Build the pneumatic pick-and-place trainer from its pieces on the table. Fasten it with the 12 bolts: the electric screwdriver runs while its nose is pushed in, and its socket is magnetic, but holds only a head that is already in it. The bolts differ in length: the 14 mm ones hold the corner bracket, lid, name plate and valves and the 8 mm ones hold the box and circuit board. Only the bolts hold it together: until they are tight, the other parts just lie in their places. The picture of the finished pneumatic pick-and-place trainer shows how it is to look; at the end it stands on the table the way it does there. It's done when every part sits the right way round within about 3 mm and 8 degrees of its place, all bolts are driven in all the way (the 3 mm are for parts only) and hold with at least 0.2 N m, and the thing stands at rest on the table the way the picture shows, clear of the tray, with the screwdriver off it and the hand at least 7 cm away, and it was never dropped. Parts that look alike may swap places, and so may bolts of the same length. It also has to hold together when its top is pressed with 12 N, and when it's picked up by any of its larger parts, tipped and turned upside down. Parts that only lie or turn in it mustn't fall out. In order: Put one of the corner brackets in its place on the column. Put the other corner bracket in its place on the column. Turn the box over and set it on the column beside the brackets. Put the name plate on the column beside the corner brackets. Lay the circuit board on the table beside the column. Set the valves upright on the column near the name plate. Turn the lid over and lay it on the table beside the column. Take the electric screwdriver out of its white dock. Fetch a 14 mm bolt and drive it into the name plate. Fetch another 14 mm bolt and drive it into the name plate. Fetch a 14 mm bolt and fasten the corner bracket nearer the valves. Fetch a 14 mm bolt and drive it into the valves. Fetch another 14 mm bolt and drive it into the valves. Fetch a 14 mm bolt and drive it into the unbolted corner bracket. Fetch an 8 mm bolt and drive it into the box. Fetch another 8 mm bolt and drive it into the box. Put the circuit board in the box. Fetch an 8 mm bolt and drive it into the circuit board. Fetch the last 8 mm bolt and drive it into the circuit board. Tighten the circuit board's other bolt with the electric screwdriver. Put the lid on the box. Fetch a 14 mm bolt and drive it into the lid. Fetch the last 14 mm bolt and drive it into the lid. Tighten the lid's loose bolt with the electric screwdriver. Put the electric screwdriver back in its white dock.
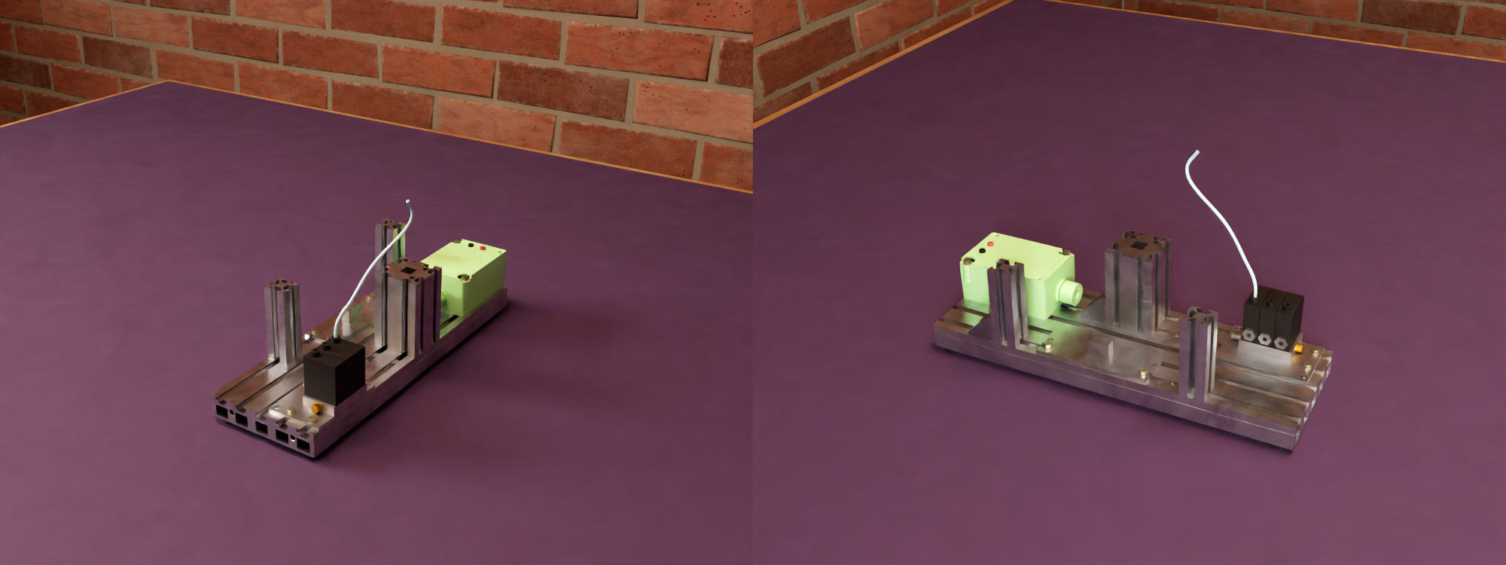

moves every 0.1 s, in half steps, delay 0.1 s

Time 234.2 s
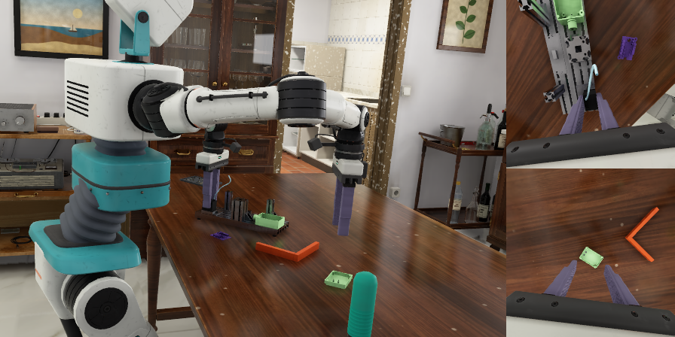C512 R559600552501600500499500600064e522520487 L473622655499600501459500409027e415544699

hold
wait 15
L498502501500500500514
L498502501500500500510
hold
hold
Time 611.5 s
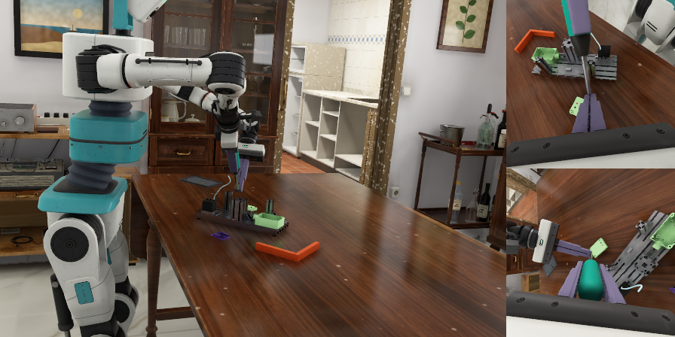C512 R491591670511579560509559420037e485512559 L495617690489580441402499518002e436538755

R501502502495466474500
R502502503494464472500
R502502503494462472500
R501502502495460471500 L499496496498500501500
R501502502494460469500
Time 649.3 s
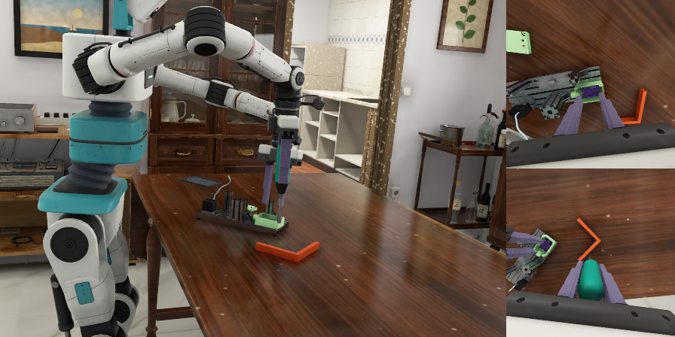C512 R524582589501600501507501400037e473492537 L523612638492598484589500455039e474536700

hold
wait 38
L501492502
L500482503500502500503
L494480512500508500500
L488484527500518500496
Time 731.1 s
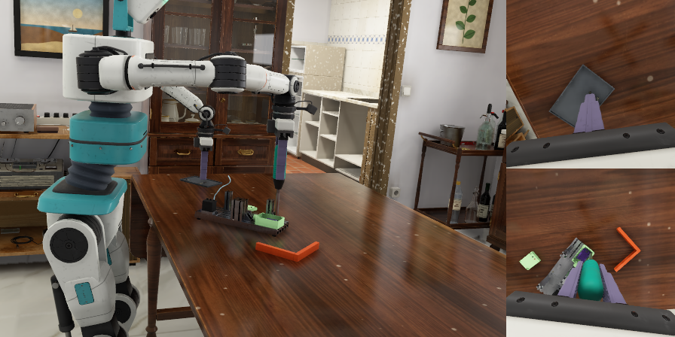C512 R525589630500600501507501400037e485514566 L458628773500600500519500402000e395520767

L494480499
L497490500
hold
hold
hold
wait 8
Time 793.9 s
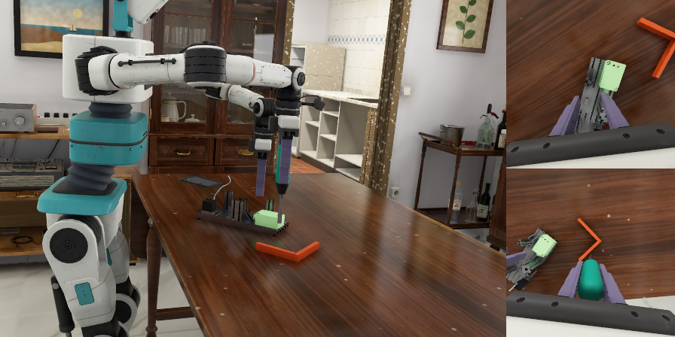C512 R524582589500600501508501400037e475510532 L511608656500600498502498400044e471531716

L452510589501436502495
L452512589501436502500
L454512588501438502495
L453512586501438502500
L451512588501438502494
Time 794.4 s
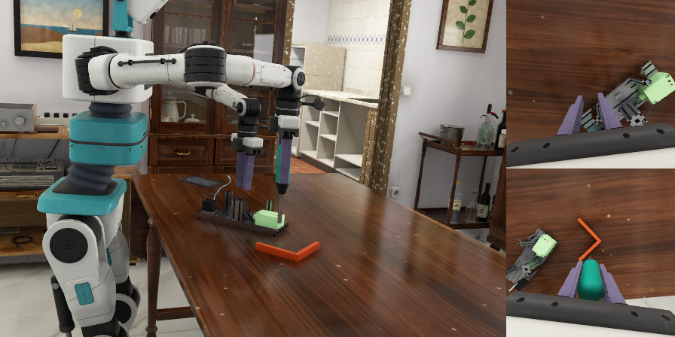C512 R524582589500600501508501400037e475510532 L498611680500600499559499419034e457532740

L452512589501438502500e429490562
L452512589501438502495
L453512586500438500500
L451512588500438500495
L454510588501438502500
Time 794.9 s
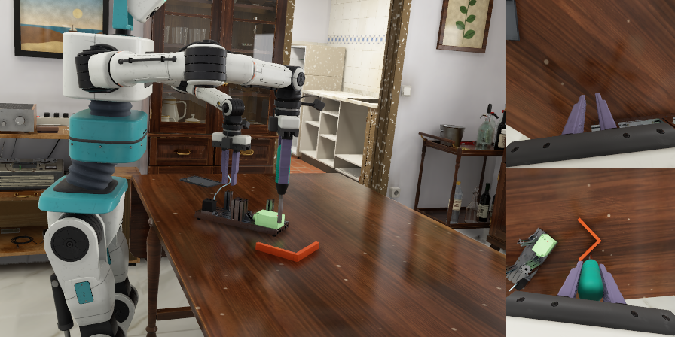C512 R524582589500600501508501400037e475509532 L486614704501600499594499467018e436531757

L452512589501438502496
L452512589500438500500
L451512588500438500497
L453512586501438502500
L453510586501438502500
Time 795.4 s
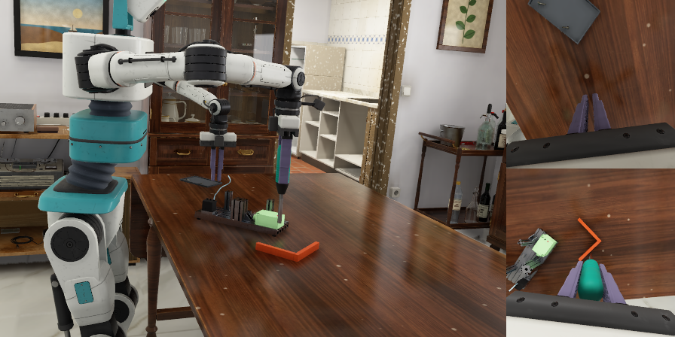C512 R524582589500600501508501400037e475509532 L473618729501600499597499526011e413526766

L453510586500438500500
L453512586500438500500
L452512589500438500500e443484501
L451512588500438500503
L453512586500438500500
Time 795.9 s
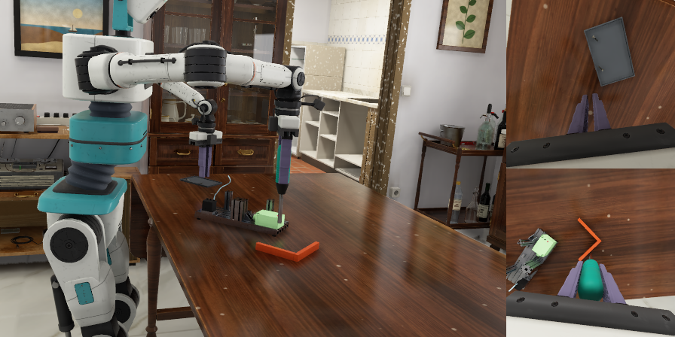C512 R524582589500600501508501400037e475509532 L460621754501600500565500576011e395520767

L454512585501440502500
L457512583501442502495
L462510572500448500500e475494497
L468508560500458500500
L477504543502470499505
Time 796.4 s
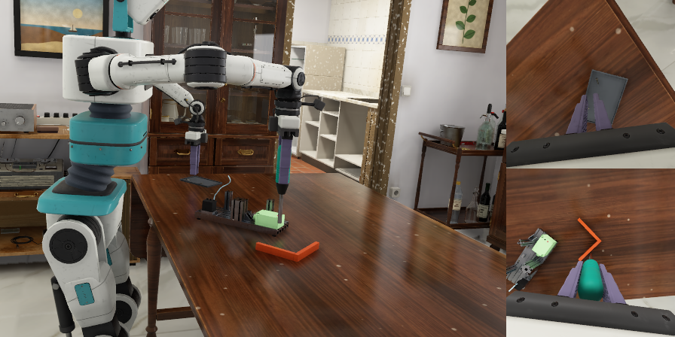C512 R524582589500600501508501400037e475510532 L448624775500600500516500599009e386516766

L483504528503482500500
L491502514501490502500
L496500505
hold
hold
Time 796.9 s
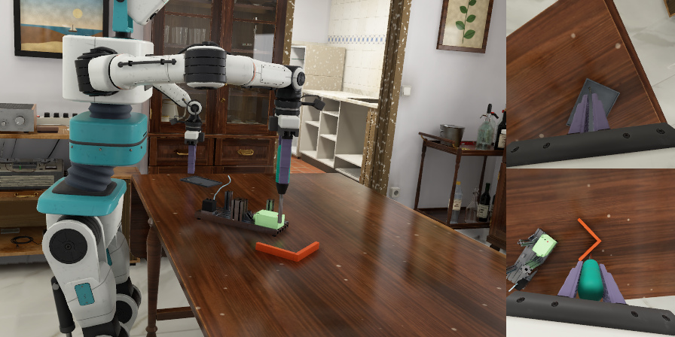C512 R524582589500600501508501400037e475510532 L445625781500600501504499600009e384515766

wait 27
L500502500
L498506501
L497514502500498500500
L496526501
L496538501499498498500
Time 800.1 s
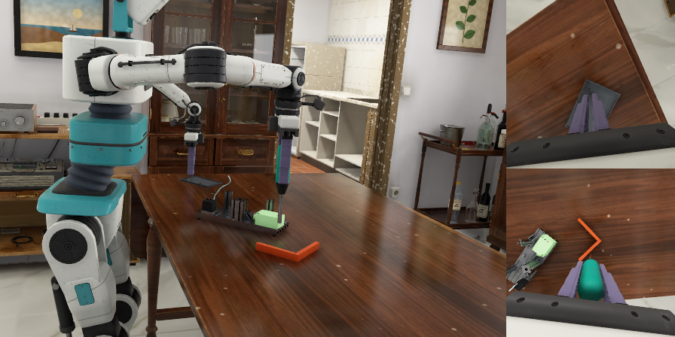C512 R524582589500600501508501400037e475510532 L445627781500600501503499600009e385515766

L496534501499498498500
L497522500
L497510500
L500504500
hold
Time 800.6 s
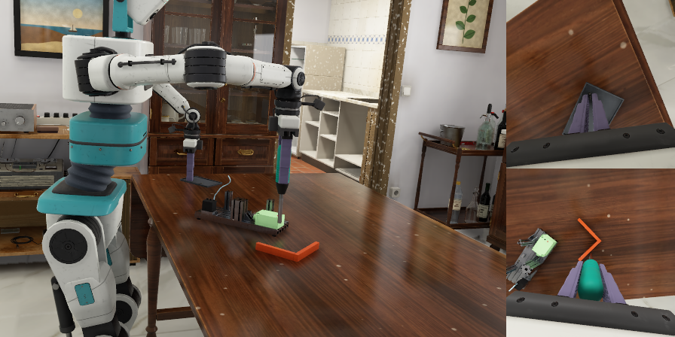C512 R524582589500600501508501400037e475510532 L444633781501600500502500600009e388517767

hold
L500504500500500500491
hold
hold
hold
hold
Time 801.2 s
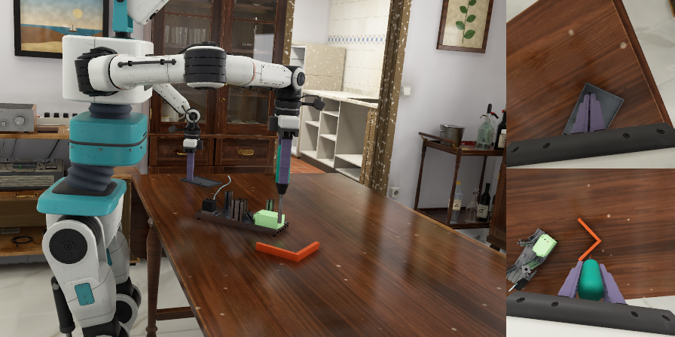C512 R524582589500600501508501400037e475510532 L444633781500600500502500600001e388517767

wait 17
L500502500
L500492500
L500484497500504500500
L506482491500518500500
L514486482500532500500
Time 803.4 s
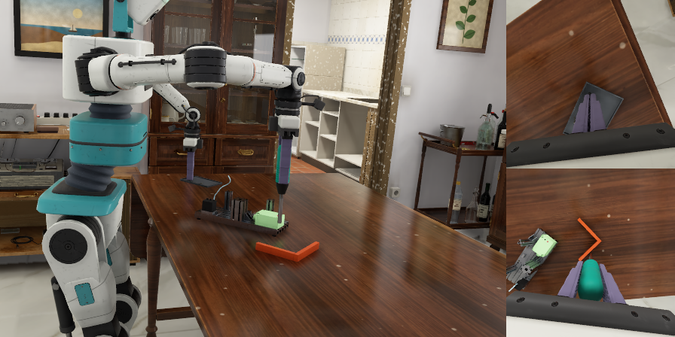C512 R524582589500600501508501400037e475510532 L444631781501600500503500600002e387517766

L520490470500550500500
L524494459500564500500
L528494454500576500500
L531494449498584501500
L533494447498586501500
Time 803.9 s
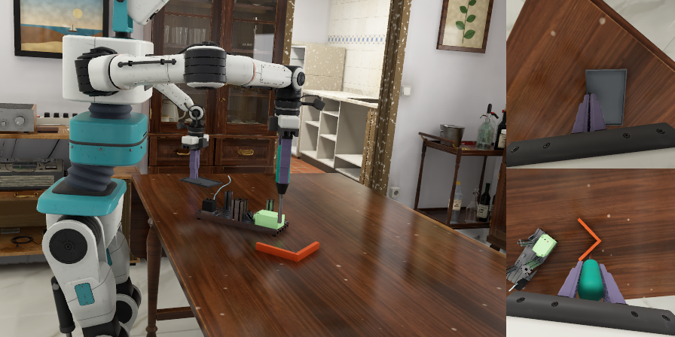C512 R524582589500600501508501400037e475510532 L451628770501600500559500581002e390518767

L531494449500586500500
L532494446499586498500
L532494446500586500500
L533494447500586500500
R500496500 L533494447500586500500
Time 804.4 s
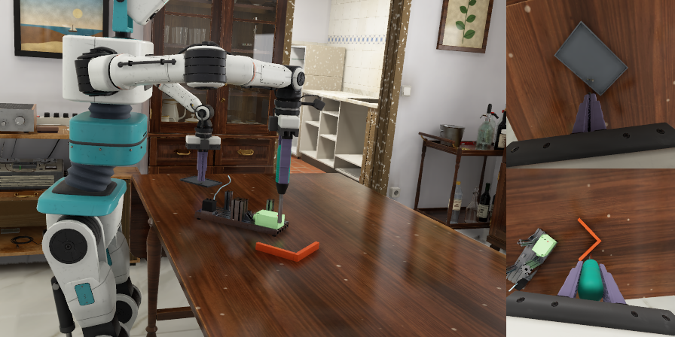C512 R524582589500600501508501400037e475510532 L459627757500600500598500519002e395520767

R499486498 L533492447499586498500e536508501
R497476502 L533492447500586497500
R494466512503502500500 L533494447502586496500
R488462527506504501500 L533494447502586493500
R478468550512506499500 L536492448502584489500
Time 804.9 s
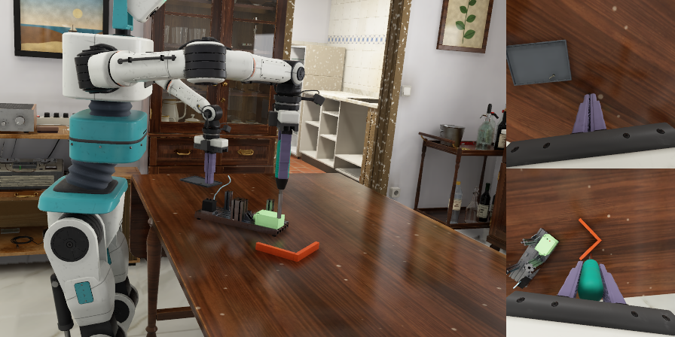C512 R524578590500600502507502400037e475507532 L467625742501600500580499441002e404524767

R465482569517506499500 L537492447501584484500e522502499
R457492583521508501500 L538492444501584482500
R456496591523508500500 L539492445501584479500
R456498594523508500500 L536494445500584477500
R456500594524510499500 L535492443496584475500
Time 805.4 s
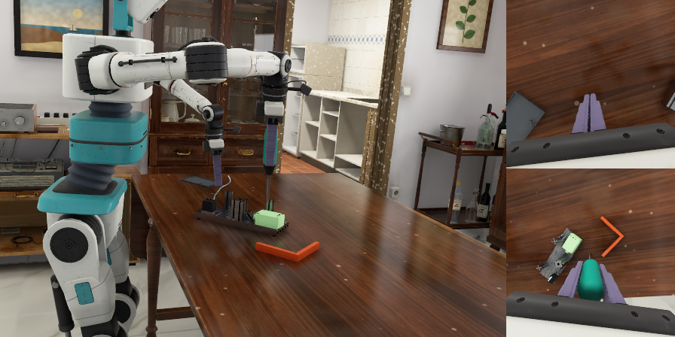C512 R513573612501598520500520402037e476509534 L478623725517598495503494400002e409526766

R456504594526510501500e507512512 L534492442492582476500
R457506593524508499500 L532492440487582477500e509500498
R461508587522508499500 L531490441484578479500
R463510583522508499500 L528492444483576481500
R463514581522508499500 L523494445479574483500
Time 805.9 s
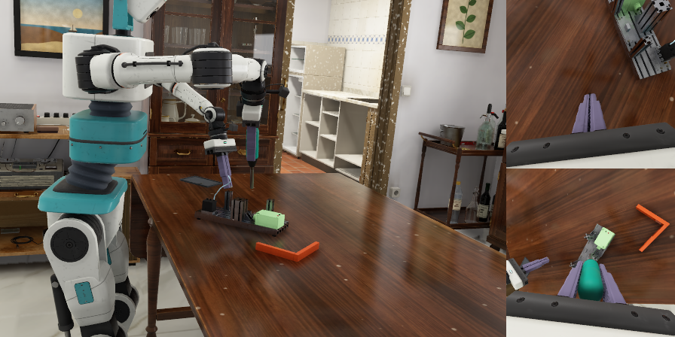C512 R503575635504592538492538408037e478511538 L486620711525592471438492422002e411526766

R462512579522508499500 L522490446476572485500
R462516579520508497500 L520490444475572487500
R462522582520508497500 L518488444473574488500
R470528576519506498500 L517488449476568488500
R482534562513504498500 L514488459479556489500
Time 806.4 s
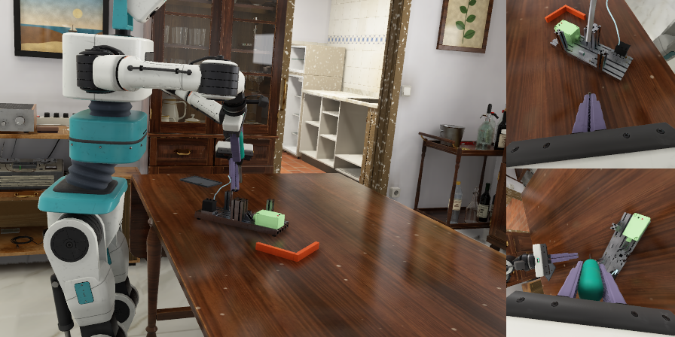C512 R492580657510583554486555418037e482517546 L492618696505580440402492482002e425534761

R493532543509502498500 L508492471484542492500e551518471
R499526526 L504496482492526496500
R504514512 L503496490498512497500
L500498497499504498500
hold
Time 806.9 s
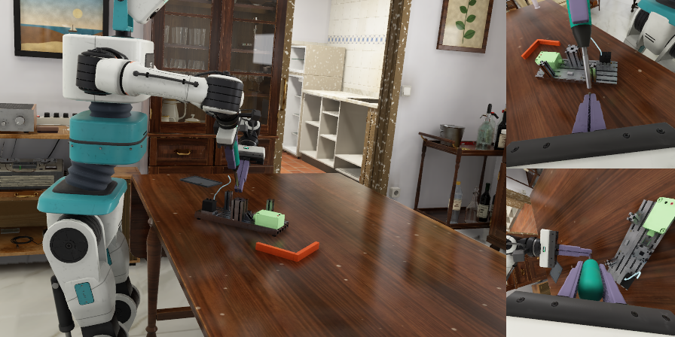C512 R490588668511579560485561422037e484525554 L495616689487572431401499517002e437539754

hold
hold
hold
L498500501500502500500
hold
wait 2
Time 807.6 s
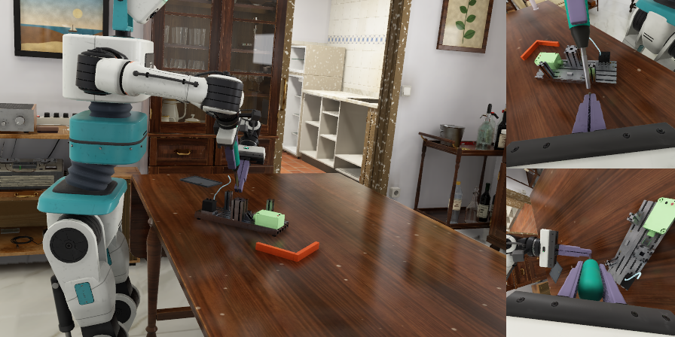C512 R490588668511579560485561422037e484525554 L495616689487571431402499518002e437539754

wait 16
R500500500
R501504504
R501506504
R501504504
R502502503
R501502502
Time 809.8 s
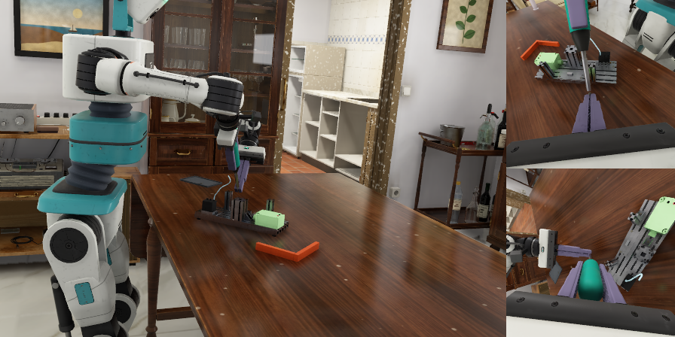C512 R490589669511579560485561422037e484526555 L495616689487571431402499518002e437539754

R501502502
hold
R498500501
R498502501
R500502503499500498500
